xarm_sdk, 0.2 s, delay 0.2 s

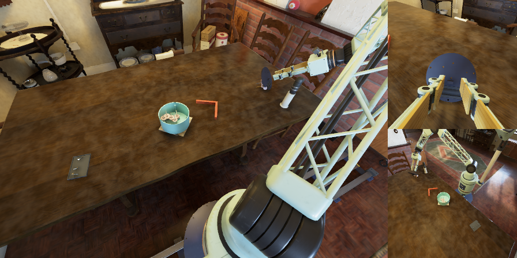R 629 -662 105, 64 45 -62, 54 -84 -5, 40. Base. Camera 49 180 670, 56 -25 -79, -41 -91 0
arm.set_servo_cartesian([629.0, -662.1, 104.6, -175.1, -51.7, 28.8])
arm.set_gripper_position(193)
base.move(0.0, 0.0, 0.0)

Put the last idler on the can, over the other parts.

arm.set_servo_cartesian([641.1, -652.6, 92.6, -175.1, -51.7, 28.9])
arm.set_gripper_position(121)
